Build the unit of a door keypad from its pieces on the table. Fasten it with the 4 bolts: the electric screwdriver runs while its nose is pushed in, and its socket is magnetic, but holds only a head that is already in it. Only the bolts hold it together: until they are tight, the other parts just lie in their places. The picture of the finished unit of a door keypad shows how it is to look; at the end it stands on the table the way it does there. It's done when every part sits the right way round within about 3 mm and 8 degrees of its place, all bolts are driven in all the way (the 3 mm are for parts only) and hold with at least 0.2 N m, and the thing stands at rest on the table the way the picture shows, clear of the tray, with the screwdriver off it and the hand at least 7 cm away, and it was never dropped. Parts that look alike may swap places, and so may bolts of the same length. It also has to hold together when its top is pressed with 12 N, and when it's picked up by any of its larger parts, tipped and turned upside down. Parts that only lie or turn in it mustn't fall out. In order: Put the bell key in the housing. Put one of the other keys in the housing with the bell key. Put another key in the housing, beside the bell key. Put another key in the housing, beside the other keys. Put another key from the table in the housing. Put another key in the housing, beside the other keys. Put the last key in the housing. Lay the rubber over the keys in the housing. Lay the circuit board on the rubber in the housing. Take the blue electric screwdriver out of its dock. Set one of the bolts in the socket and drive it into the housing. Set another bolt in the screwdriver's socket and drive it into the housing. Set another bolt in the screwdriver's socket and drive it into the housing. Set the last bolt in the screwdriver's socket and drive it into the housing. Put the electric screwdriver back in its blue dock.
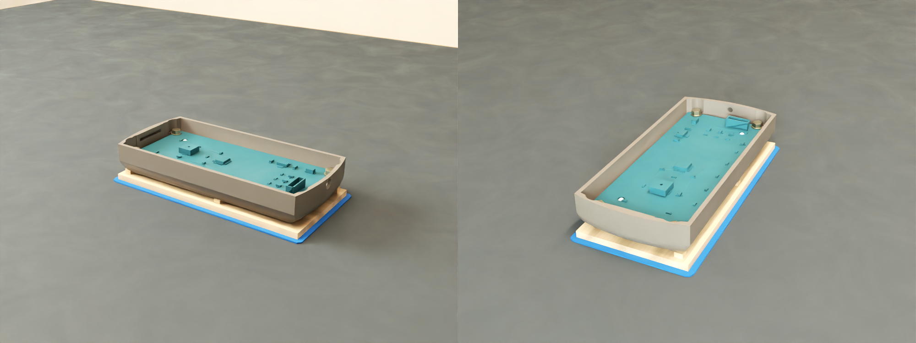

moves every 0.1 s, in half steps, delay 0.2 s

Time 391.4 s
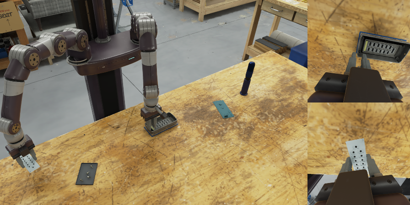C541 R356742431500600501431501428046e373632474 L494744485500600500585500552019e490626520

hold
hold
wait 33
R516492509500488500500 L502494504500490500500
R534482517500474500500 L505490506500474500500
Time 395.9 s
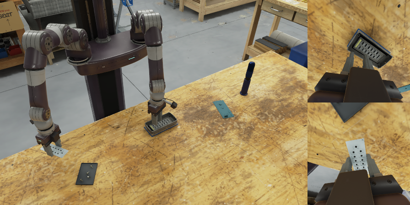C541 R383737443500600500459500409046e388618475 L501740491499600500555500583030e495621523

R599494547501482498500 L552484540501464498500
R598494546501482498500 L555484544501464498500
R598498548501484498500 L558486546501464498500
R597500547501484498500 L558486546500464500500
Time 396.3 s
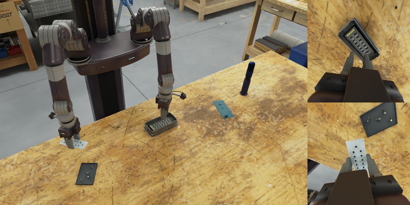C541 R406736454500600500475500403046e403613477 L513737499500600499527501596030e503616527

R598502548501484498500 L559488548500464500500
R598502548500484500500 L561490546501464498500
R600502549500484500500 L561492546501464498500
R598502548501484498500 L561488546500466500500
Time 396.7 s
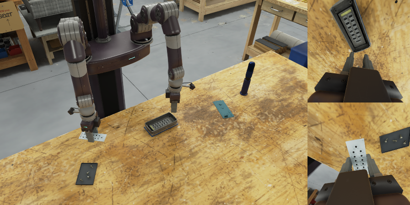C541 R427736464499600501486501401046e419612480 L526734509500600499500501600030e512612533

R598500546501484498500 L558486546500466500500
R596500544501484498500 L558486546501464498500
R596500544500484497500 L561488546501464498500
R595500546500482497500 L559490545501464498500
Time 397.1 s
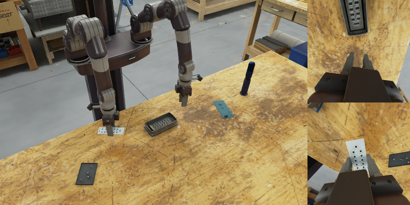C541 R447737473498600501498500400046e436612487 L538732519500600499474501597030e522610540

R595500543501482498500 L554494541501464498500
R596502544501482498500 L550496541501464498500
R596504544501482498500 L546498538503464500500
R596506544501482498500 L544498534500464500500
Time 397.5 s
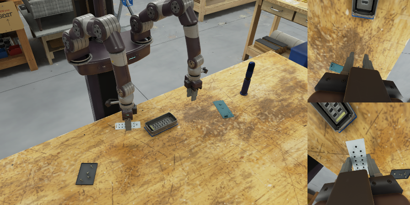C541 R468737482499600500511500401046e450613497 L551730528500600499449501586030e529609547

R595508546501480498500 L538500530500464500500
R595510549501478498500 L531500525501464498500
R595512546501474498500 L526500521501464498500
R592514544501470498500 L522500518501464498500
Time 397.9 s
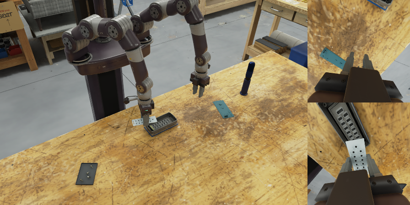C541 R488739492498600500526501403046e461618507 L560731535500600500428500569030e536610553

R574516534501468496500 L512502514500464500500
R550518523500468497500 L507504510500464500500
R528512513501478498500 L504502505501474498500
R508504503501492498500
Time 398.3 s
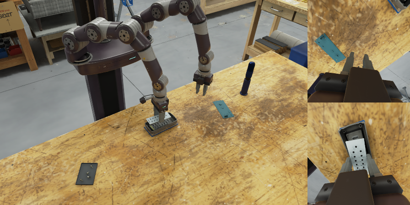C541 R504742500498600500544501410046e470626515 L564731538500600500413500550030e538611556

hold
R497498500
hold
hold
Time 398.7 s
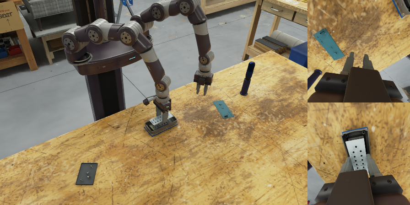C541 R508744501499600501553501415046e471629516 L565732539500600500408500539030e539612556

hold
hold
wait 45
R497502500
R496516499500498500500
